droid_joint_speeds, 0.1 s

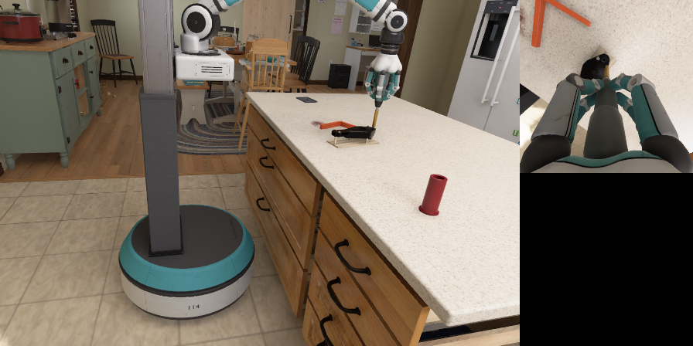R joints 22 47 71 5 61 69, 685 -231 945, 4 7 -100, -6 -100 -7, 23, tips 0 -20 146, 20 -6 145, 12 16 146, -11 16 145, -18 -6 145. Torso joints 680. Base. Camera -59 -1352 1184, 24 88 -41, 97 -24 6

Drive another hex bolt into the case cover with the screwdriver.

[-0.13, 0.07, -0.13, -0.24, 0.11, 0.24, 0.95, 0.000, 0.000, 0.000, 0.000, 0.000, 0.000, 0.000, 0.000, 0.000, 0.000, 0.000, 0.000, 0.000, 0.000, 0.000, 0.001, 0.000, 0.000, 0.00]
